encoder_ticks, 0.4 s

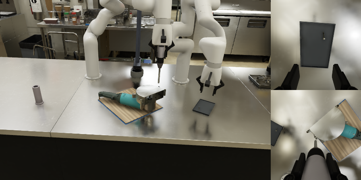R joints 107 32 -71 83 24 78 38, 413 137 320, 18 1 -98, 1 -100 -1, 38. L joints -6 -10 -9 148 -2 41 -39, 411 424 114, 0 0 -100, -43 -90 0, 60. Camera 1468 48 674, -88 -3 -48, -5 100 3
3266,2415,1241,2987,2323,2933,2477,38,1981,1935,1942,3735,2025,2520,1603,60

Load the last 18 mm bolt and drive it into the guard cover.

3266,2415,1241,2985,2323,2935,2477,0,1968,1941,1963,3740,2035,2500,1789,60
